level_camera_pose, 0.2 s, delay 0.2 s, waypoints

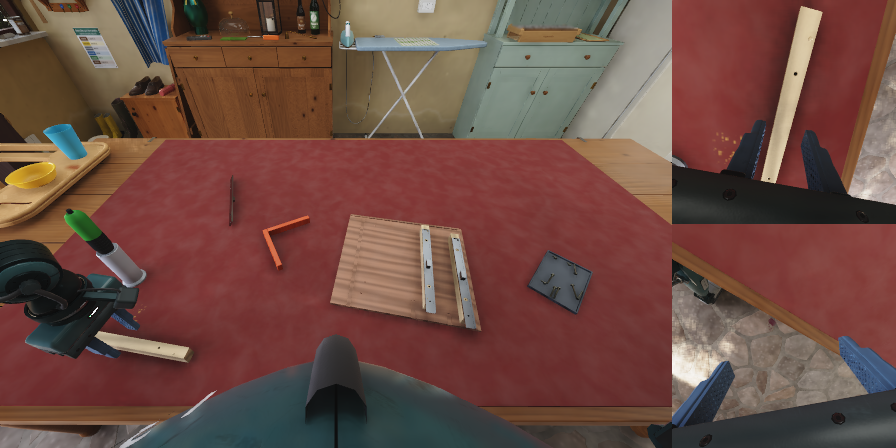R 490 432 60, 2 100 2, 72 -3 70, 110. L -385 472 185, 0 100 0, -16 0 -99, 39. Base. Head 0 45. Camera 524, 0 71 71, 100 0 0
R623608265502600502572497570110 L404618296500600500484500401039 B500500500 E500500

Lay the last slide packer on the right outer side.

R623608265502600502572497569110 L403625297500600500484500401039 E501500
